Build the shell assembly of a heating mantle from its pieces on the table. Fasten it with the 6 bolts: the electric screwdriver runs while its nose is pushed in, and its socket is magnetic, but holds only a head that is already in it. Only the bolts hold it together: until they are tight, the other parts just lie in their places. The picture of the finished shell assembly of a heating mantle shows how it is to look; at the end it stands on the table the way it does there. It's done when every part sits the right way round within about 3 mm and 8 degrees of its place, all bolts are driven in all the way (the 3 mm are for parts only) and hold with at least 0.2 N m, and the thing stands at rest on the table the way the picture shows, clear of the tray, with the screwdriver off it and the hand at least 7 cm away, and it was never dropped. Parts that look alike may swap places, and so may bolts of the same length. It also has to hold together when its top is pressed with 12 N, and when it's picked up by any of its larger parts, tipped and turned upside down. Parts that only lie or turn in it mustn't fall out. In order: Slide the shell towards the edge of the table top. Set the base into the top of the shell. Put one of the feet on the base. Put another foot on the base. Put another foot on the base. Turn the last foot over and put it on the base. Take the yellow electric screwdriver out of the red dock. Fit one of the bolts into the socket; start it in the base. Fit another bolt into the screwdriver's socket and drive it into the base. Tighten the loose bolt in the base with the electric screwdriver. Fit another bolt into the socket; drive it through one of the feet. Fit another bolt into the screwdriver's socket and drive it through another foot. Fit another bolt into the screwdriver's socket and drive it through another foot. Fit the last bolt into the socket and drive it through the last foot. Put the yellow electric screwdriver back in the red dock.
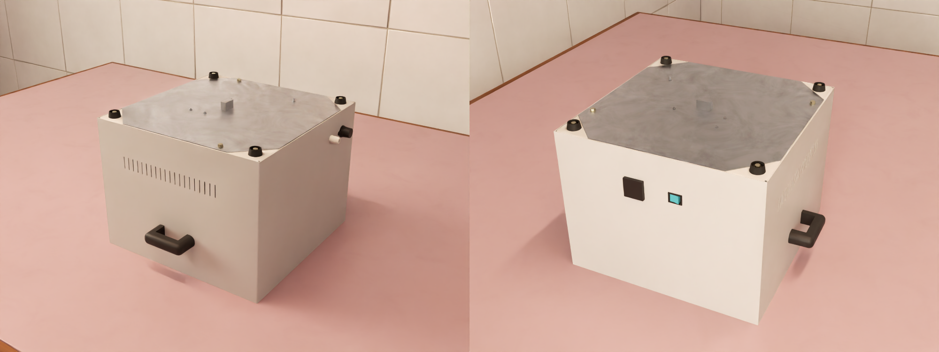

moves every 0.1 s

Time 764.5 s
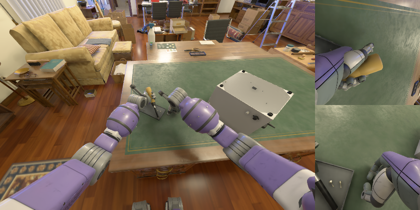C550 R519634345469594490564529572002t518535607i518559608m507543574r490540566e569589276 L498620380571504570533410472000t565404579i521468580m505473564r489472556e447591269 E495550

hold
hold
hold
hold
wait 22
L500500499500500499500
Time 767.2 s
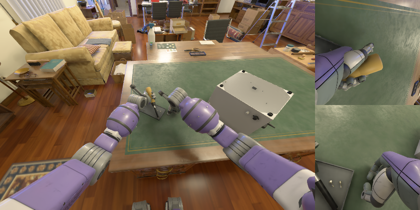C550 R519634345469594490564529572002t518535607i518559608m507543574r490540566e569589276 L498620380571504570532410472000t565404579i521468580m505473564r489472556e447591269 E495550

L501499499501502496500
L500499499502503493500
L500500499501502495500
L500500498500501497500
L500499499501502495500e491497502
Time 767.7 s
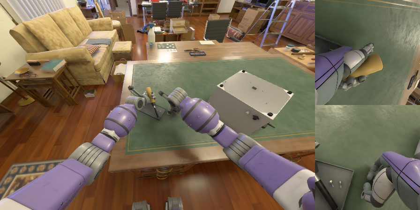C550 R519634345469594490564529572002t518535607i518559608m507543574r490540566e569589275 L498619380574496567523408469000t565404579i521468580m505473564r489472556e445591270 E495550

L499499500502503493500
L499498499502502495500
L501499498501502497500
L502499499501503495500
L501499500502504493500
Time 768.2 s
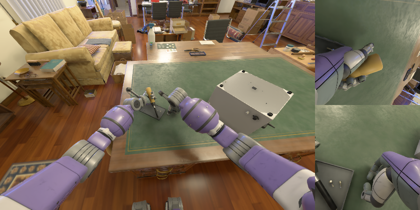C550 R519634345469594490564529572002t518535607i518559608m507543574r490540566e569589276 L498619380576486563512407465000t565404579i521468580m505473564r489472556e441589271 E495550

L500498499502502495500
L500499498
L500500498
hold
hold
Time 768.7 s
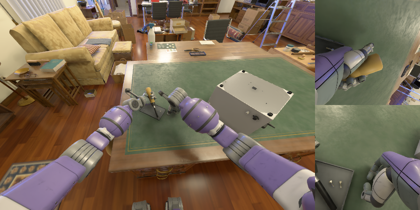C550 R519634345469594490564529572002t518535607i518559608m507543574r490540566e569589275 L498618379577483562508407464000t565404579i521468580m505473564r489472556e440589271 E495550

hold
hold
hold
hold
hold
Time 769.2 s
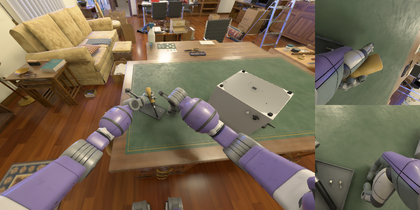C550 R519634345469594490564529572002t518535607i518559608m507543574r490540566e569589276 L498618379577483562508407464000t565404579i521468580m505473564r489472556e440589271 E495550

hold
hold
hold
hold
hold
hold
